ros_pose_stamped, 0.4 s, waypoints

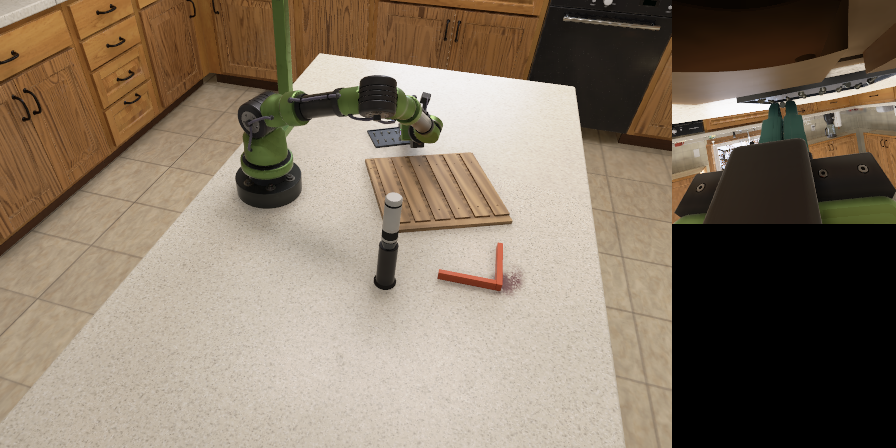R 302 349 30, -33 78 -53, -92 -39 0, 6. Camera 465 -930 772, -22 72 -66, 95 30 1
pose: {position: {x: 0.3019, y: 0.3485, z: 0.0301}, orientation: {x: -0.729, y: 0.485, z: 0.402, w: 0.267}}
gripper: {position: 0.0062}

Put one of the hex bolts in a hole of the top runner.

pose: {position: {x: 0.3031, y: 0.3020, z: 0.0610}, orientation: {x: -0.763, y: 0.503, z: 0.339, w: 0.224}}
gripper: {position: 0.0000}
